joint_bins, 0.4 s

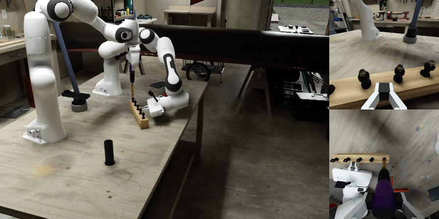R joints 43 2 16 123 -1 56 25, 336 104 1046, -1 -2 -100, -58 82 -1, 34. L joints -8 66 41 91 21 87 45, 450 -15 829, -89 -42 -19, -43 90 0, 0. Camera 1007 -1458 1511, -26 88 -40, 96 29 2

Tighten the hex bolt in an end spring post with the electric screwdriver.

128 127 128 127 128 130 128 78 128 128 128 128 128 128 128 0
